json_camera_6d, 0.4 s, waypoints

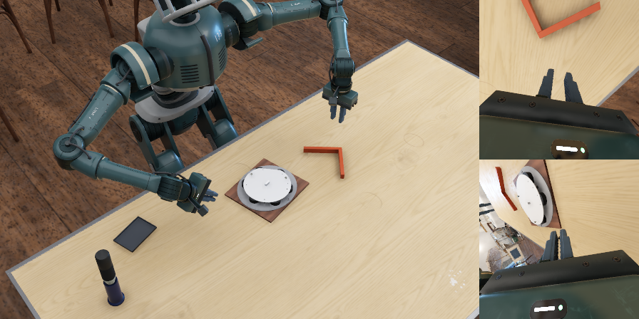R -84 112 1795, 52 16 84, -45 89 11, 6. L 338 -147 2020, 3 71 71, -78 -43 46, 22. Base. Camera 1432, -2 -71 -71
{"right": {"position": [-0.084, 0.112, 1.795], "rotation": [0.725, 0.434, -0.536, -0.447, 0.887, 0.113], "gripper": 0.006}, "left": {"position": [0.338, -0.147, 2.020], "rotation": [-0.627, 0.563, -0.539, -0.779, -0.430, 0.457], "gripper": 0.022}, "base": [0.000, 0.000, 0.000]}

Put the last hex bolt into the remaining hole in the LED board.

{"right": {"position": [-0.034, 0.105, 1.801], "rotation": [0.789, -0.019, -0.614, -0.001, 0.999, -0.032], "gripper": 0.000}, "left": {"position": [0.338, -0.148, 2.020], "rotation": [-0.627, 0.560, -0.542, -0.779, -0.426, 0.461], "gripper": 0.022}, "base": [0.000, 0.000, 0.000]}
